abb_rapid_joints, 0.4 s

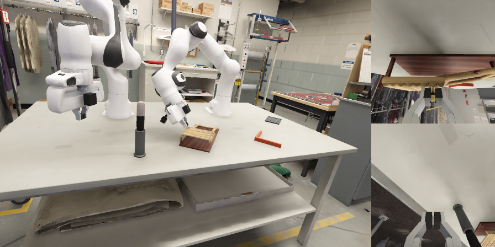R joints -30 12 14 129 -4 39 -66, 577 -506 171, 0 1 -100, -80 60 1, 3. L joints 105 52 -52 111 9 47 107, 449 -74 77, 35 46 -82, -79 61 0, 6. Camera 1292 -425 406, -87 36 -33, 35 93 10
T_ROB_R: MoveAbsJ [-29.7,12.4,13.8,129.1,-4.3,39.2,-66.1], vmax, fine, tool0;
T_ROB_R: g_MoveTo 2.7;
T_ROB_L: MoveAbsJ [104.7,52.1,-51.8,111.1,8.7,47.0,106.8], vmax, fine, tool0;
T_ROB_L: g_MoveTo 6.1;

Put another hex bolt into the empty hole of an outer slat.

T_ROB_R: MoveAbsJ [-29.6,12.4,13.8,129.1,-4.7,39.2,-65.9], vmax, fine, tool0;
T_ROB_R: g_MoveTo 6.4;
T_ROB_L: MoveAbsJ [105.4,53.2,-52.5,111.1,10.3,46.9,105.9], vmax, fine, tool0;
T_ROB_L: g_MoveTo 5.0;
